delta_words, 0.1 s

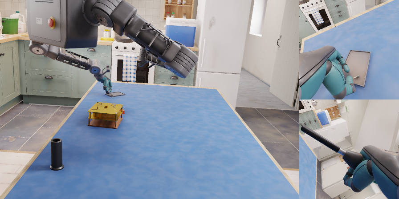R 143 263 1628, 73 59 35, 10 -60 80, 0, tips 12 34 123, 19 38 120, 6 42 76, -10 38 73. L -232 549 1969, 28 95 -10, -18 -5 -98, 4, tips 17 -33 106, 18 -61 108, 6 -43 74, -10 -40 66. Base. Camera 567, 2 28 96, 100 -6 0

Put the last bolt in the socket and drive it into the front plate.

R up 1 tipaway 0t518536481i505477483m500501496r500502493 L right 10 down 5 near 2 tipaway 0 close 1t500500500i500501500m500500499r500501500 B500500500
